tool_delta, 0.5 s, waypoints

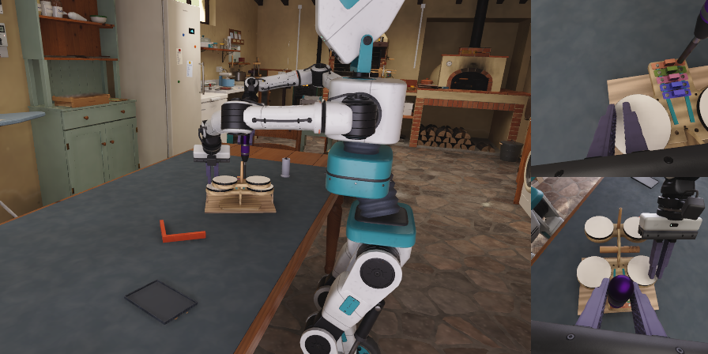R -70 319 1517, -6 79 -61, -100 0 9, 35. L -188 457 1428, -5 87 50, 100 0 10, 13. Base. Camera 1311, 1 29 96, 100 -4 0

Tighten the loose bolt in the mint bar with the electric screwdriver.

R494500508500500500490 L497501504499499500501 B500500500
